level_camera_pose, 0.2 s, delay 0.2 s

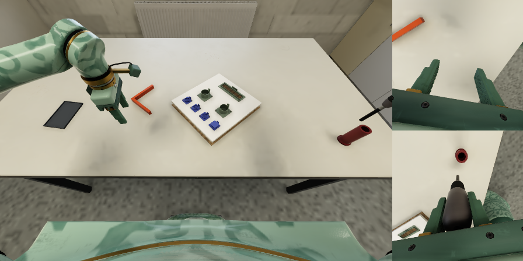R 549 225 279, 0 100 0, 33 0 -95, 34. L -240 365 299, -1 100 0, 16 0 -99, 60. Base. Head 0 58. Camera 515, 0 85 53, 100 0 0
R637556320500600500533500405034 L440591325499600500516500401060 B500500500 E500500

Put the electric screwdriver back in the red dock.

R651559318501600500526500404000
